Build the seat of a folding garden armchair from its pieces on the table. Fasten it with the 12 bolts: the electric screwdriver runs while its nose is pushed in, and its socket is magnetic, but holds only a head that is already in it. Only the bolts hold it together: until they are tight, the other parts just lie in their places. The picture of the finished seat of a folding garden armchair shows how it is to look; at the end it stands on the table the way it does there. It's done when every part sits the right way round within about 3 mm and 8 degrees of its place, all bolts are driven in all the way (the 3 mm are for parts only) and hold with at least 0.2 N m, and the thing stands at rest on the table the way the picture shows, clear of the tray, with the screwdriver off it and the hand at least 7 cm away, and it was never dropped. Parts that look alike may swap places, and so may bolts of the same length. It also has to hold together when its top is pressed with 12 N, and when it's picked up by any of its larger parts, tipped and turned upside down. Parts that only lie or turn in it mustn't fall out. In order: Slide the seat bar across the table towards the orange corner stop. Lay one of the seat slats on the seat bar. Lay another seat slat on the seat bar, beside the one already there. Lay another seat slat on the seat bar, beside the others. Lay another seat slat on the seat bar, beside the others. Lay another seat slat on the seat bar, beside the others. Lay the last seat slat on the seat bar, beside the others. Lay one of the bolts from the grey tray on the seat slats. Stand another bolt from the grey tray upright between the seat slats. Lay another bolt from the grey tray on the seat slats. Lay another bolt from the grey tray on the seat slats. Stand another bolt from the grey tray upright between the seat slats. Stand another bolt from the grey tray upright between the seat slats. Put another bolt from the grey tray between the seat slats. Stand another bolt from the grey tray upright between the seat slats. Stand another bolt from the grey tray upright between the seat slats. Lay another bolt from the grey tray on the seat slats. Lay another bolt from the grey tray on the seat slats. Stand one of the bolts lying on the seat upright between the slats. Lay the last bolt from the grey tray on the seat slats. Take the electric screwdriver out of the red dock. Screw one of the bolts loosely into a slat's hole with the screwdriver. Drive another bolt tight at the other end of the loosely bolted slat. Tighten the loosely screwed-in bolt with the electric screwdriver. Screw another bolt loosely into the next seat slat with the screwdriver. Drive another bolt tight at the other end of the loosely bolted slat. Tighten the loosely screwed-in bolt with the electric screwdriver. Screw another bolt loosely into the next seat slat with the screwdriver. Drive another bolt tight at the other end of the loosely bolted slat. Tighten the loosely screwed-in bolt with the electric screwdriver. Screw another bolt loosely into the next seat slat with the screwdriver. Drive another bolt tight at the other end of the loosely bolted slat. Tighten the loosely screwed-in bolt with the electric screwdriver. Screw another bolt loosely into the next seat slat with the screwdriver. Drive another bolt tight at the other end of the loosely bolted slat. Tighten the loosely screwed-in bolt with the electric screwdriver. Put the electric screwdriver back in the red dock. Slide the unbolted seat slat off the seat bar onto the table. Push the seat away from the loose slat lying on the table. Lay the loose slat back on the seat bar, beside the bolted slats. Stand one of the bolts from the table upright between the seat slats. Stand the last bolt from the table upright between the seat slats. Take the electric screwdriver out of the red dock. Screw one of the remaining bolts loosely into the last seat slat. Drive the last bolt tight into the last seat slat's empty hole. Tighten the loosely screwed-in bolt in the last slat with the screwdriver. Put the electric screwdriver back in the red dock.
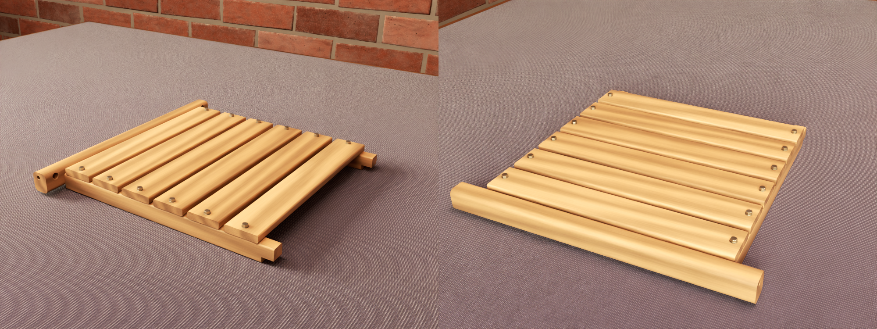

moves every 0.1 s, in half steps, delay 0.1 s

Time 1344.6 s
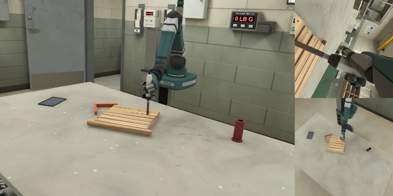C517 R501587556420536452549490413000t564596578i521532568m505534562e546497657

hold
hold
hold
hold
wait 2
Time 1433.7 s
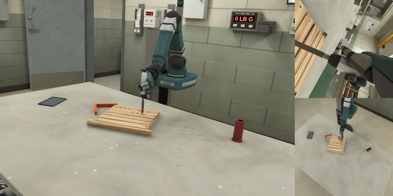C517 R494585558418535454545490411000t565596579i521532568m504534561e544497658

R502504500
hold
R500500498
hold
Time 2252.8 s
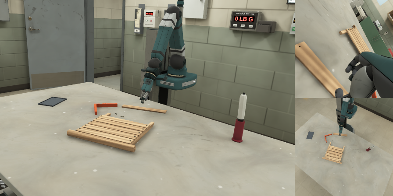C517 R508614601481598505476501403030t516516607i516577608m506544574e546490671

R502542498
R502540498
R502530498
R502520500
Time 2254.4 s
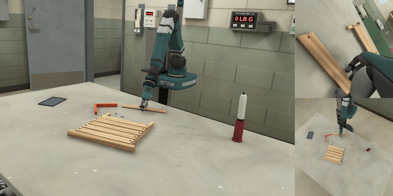C517 R508626601481598505476501403030t516516607i516577608m506544574e541495663

R500504500500500500500t500501500i500499500
Rt500505499i500495499m500500498
Rt501509498i501491498m500500497
Rt501512497i502489497m500500497
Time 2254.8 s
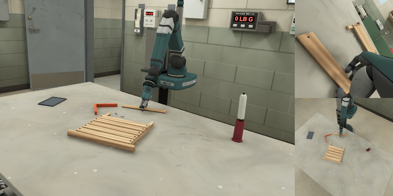C517 R508626601481598505476500403023t516520606i517572606m506544573e541496663

Rt501510498i501491498m500500497
R500502500t500497500i500501501m500500502
Rt500501500i500497500m500500502
R500504500t500505498i501493498m500500499
Rt501509498i502491498m500500497
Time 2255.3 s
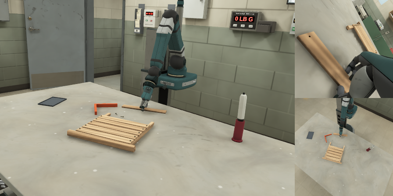C517 R508626601481598505476500403021t516522606i517570606m506544572e541496662

Rm500500497
Rt501510497i502489497m500500497
Ri501489497m500500497
Rm500500497
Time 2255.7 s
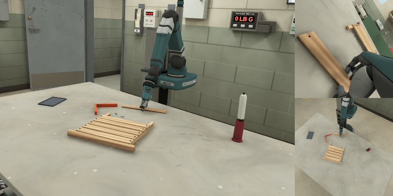C517 R508626601481598505476500403020t517522606i518570607m506544569e541496662

Rm500500497
Rm500500497
Rm500500497
Rm500501498
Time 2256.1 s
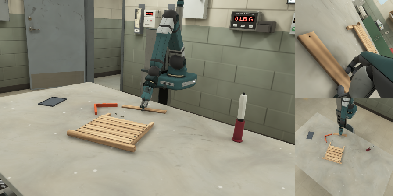C517 R508626601481598505476500403020t516522607i517570607m506544565e541496662

Rm500501498
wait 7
R500496500
R500484500
R500458500
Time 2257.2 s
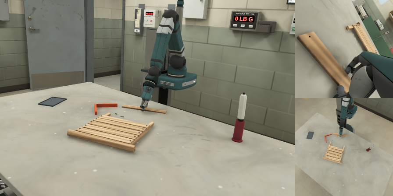C517 R508626600481598505476500403021t517522607i517570607m506545563e541495663

R498430498
R494420484
R486424464498502498500
R476450440498506494500
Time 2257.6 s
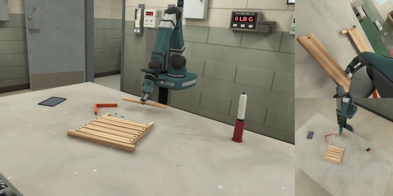C517 R507612598481598505476500403021t517522607i517570607m506545563e547490672

R468478420498508492500
R464498408498508492500
R464500406498506494500
R464498406496508494500
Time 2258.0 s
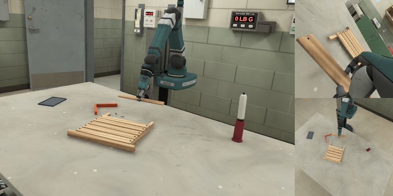C517 R501608582486599505471501404021t517522607i517570607m506545563e542495663

R464498406496508494500
R466500410496508494500
R470500416496508494500
R476500432496506496500
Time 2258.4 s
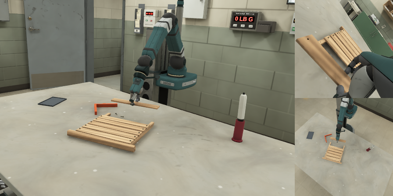C517 R495607565491599504466501406020t517522607i517570607m506545563e538502654

R482500452498504498500
R488500474498502498500
R496500490
hold
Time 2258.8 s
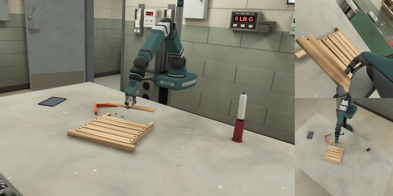C517 R490607554494600503463501407020t517522607i517570607m506545563e535509648

hold
R500498500
Rt500510497
hold
hold
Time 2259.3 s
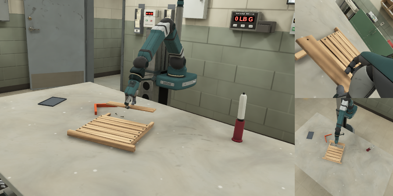C517 R491607554494600503463501407020t517522607i517570607m506545563e535509648

hold
R500500500
R500500500500500500500
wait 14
Rt499510496
hold
hold
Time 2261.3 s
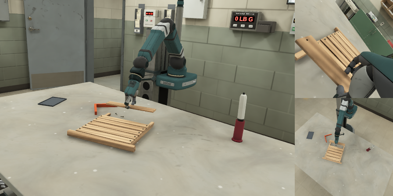C517 R491607554494600503463500407020t517522607i517570607m506545563e535509648

hold
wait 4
Rt501510496
hold
hold
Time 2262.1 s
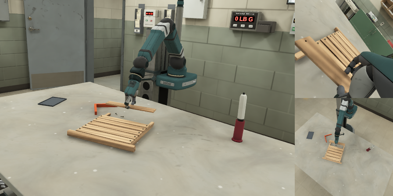C517 R491607554494600503463500407020t516522607i517570608m506545563e535509648

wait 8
Ri502489495
hold
hold
hold
Rt500510497
hold
hold
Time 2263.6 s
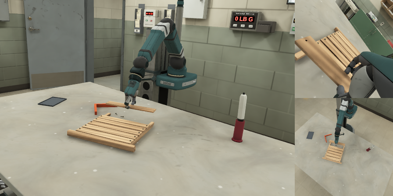C517 R491607554494600503463500407020t516522607i517570607m506545563e535509648

hold
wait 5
Rt501510496
R500500500
R500518500
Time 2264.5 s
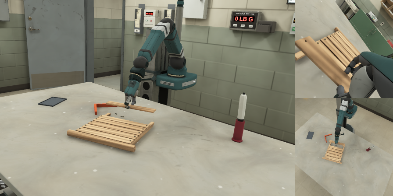C517 R491607554494600503463500407020t516522607i517570607m506545563e535509648

R502540498
R502552498
R500552498
R500544500
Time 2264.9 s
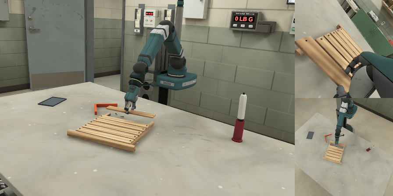C517 R491617554494600503463501407020t516522607i517570607m506545563e534513644

R500532500
R500516502
hold
hold
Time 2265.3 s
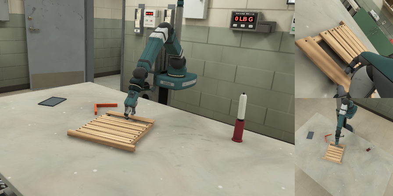C517 R491621554494600503463501407020t516522607i517570607m506545563e533515643

R500500500
hold
Rt500509497i501490496
Rt500504499i501496499
Rt500499500i500501500
Rt500497500i500503500
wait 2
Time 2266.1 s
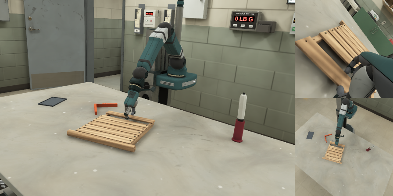C517 R491621554494600503463500407022t516521607i517571607m506545563e533515643

Rt499498500i499504500m500499502
R500498498m500499506
R500496498t500498499
R500496500m500500506
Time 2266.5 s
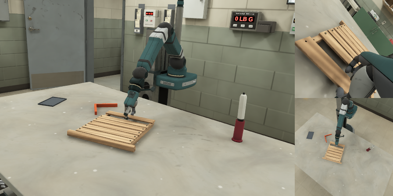C517 R491621553494600503463501407027t516518607i516576607m506544567e533515643

Rm500500506
Rm500500505
hold
Rm500500502
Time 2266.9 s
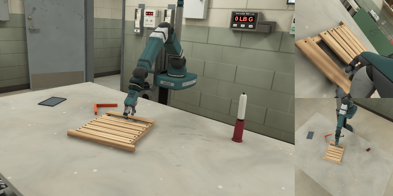C517 R490620554494600503463501407028t516517606i516576607m506544573e533515643

hold
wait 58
R504498502488504502500
R508496504476508504500
R510494506468510506500
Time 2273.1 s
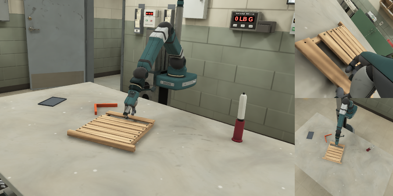C517 R491620553493600498461495408028t516517606i516576607m506543574e533514643

R512496506466508506500
R530498496474502504500
R552498482486494502500
R570498472494488500500
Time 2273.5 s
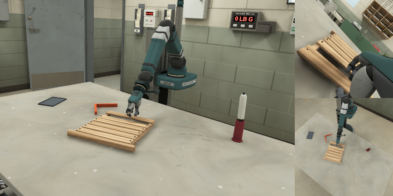C517 R497619552489597477459475412028t516517606i516576607m506543574e536511645

R578498468498486500500
R574498462500486500500
R564500458500488500500
R538502464500492498500
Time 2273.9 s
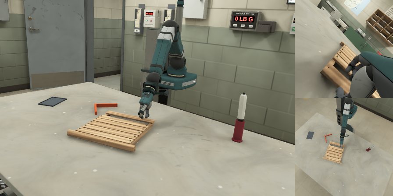C517 R511619544491597476468474409028t516517606i516576607m506543574e542512642

R512502472
R496500478500500500500
R494502480
R494500486
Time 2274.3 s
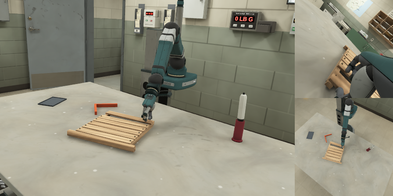C517 R512619539492597476469475408028t516517606i516576607m506543574e542514639

R496500492
R496498496
R498500496
R498500496
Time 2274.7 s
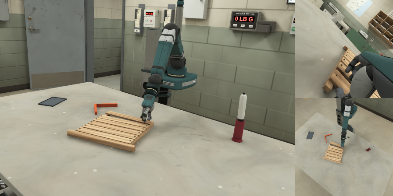C517 R511619538492597476469474408028t516517606i516576607m506543574e542515639

hold
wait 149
R498500498
hold
hold
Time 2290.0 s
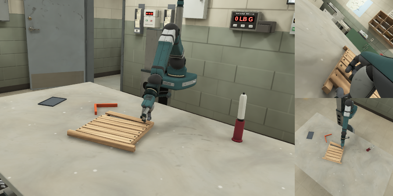C517 R511619537492597476469474408028t516517606i516576607m506543574e541515639

R500498500
hold
hold
hold
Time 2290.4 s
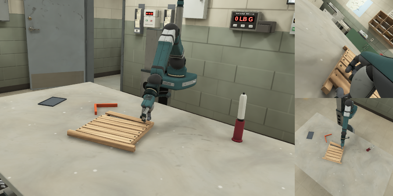C517 R511619537492597476469474408028t516517606i516576607m506543574e541515639

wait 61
R496500502
R482500514500504500500
R464500528500508500500
R444500536500510500500
R430500540500514500500
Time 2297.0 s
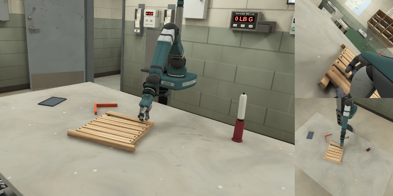C517 R507619540491597476466474409028t516517606i516576607m506543574e540515640

R422500542500516500500
R420502548500516500500
R420502548500516500500
R418502550500516500500
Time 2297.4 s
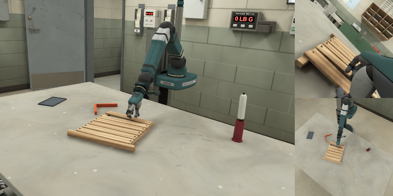C517 R492619549489597477457474413028t516517606i516576607m506543574e534513643

R416502550502516500500
R414502548502516502500
R416502544500514502500
R426502534500514500500
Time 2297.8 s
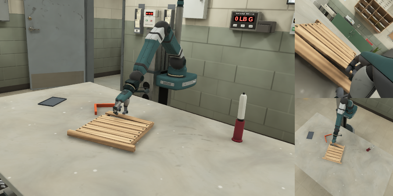C517 R476620558487597479448475419028t516517606i516576607m506543574e528513647

R450498510
R472496490
R486498480
R490502482
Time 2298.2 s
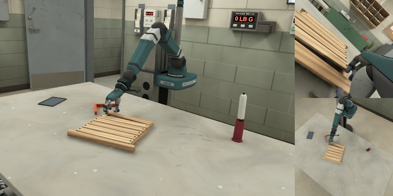C517 R465619561485597479443475422028t516517606i516576607m506543574e524515648

R492500486
R496498488500498502500
R498498492
R498500496
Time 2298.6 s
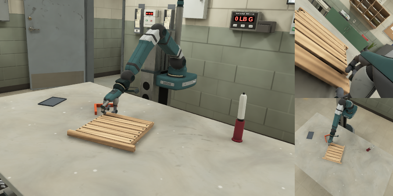C517 R463619558485597480443475422028t516517606i516576607m506543574e523517647

R498500498
R500498498
R500498498
hold
